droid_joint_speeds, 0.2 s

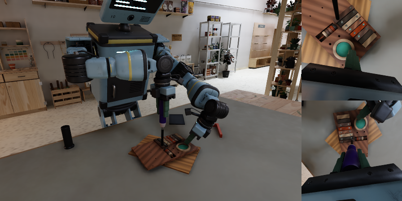R joints 105 18 -89 93 -96 90 -17, 481 -37 192, 0 0 -100, 100 3 0, 34. L joints 87 -7 -59 13 75 -97 -134, 540 60 44, -47 -25 -85, -48 88 0, 0. Torso joints 456. Base. Camera 1022 -445 472, -80 51 -31, 55 83 -3

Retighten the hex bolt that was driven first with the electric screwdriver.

[0.00, 0.00, 0.00, 0.00, 0.00, 0.00, 0.00, 0.82, 0.00, 0.00, 0.00, 0.00, 0.00, 0.00, 0.00, 1.00, 0.000, 0.000, 0.000, 0.00]
